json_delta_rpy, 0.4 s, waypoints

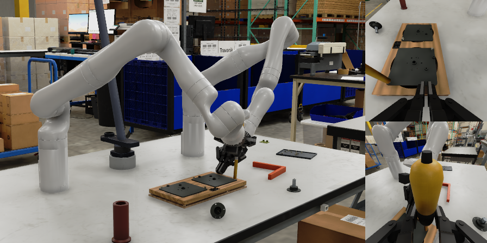R 477 96 917, -48 78 -41, 86 50 -6, 31. L 381 137 808, -1 -71 -70, -100 1 0, 5. Camera 1469 -1156 1275, -69 70 -18, 71 71 1

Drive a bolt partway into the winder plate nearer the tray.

{"right": {"position": {"x": -6.5, "y": 1.5, "z": -2.2}, "rotation": {"roll": -1.3, "pitch": -1.7, "yaw": 0.0}, "grip": 0.00}, "left": {"position": {"x": 1.0, "y": 0.0, "z": -6.9}, "rotation": {"roll": 0.5, "pitch": 0.1, "yaw": 0.2}, "grip": 0.08}}
